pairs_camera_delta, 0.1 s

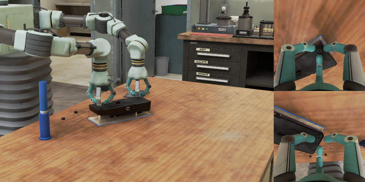R -155 58 1674, -1 97 25, -89 11 -44, 28, tips 0 -22 132, 19 11 132, -19 11 132. L 4 27 1873, 0 97 25, 89 -11 45, 26, tips 0 21 132, 18 -11 132, -18 -11 133. Base. Camera 576, 0 -97 -26

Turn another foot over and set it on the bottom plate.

R: position x=+0 y=+0 z=+0 grip=-1 thumb thumb_x=+0 thumb_y=+0 thumb_z=+0 index index_x=+0 index_y=+0 index_z=+0 middle middle_x=+0 middle_y=+0 middle_z=+0 | L: position x=+0 y=-10 z=-2 grip=+2 thumb thumb_x=+0 thumb_y=+1 thumb_z=+0 index index_x=+1 index_y=+0 index_z=+0 middle middle_x=-1 middle_y=-1 middle_z=+0 | base forward=+0 left=+0 turn_left=+0.0
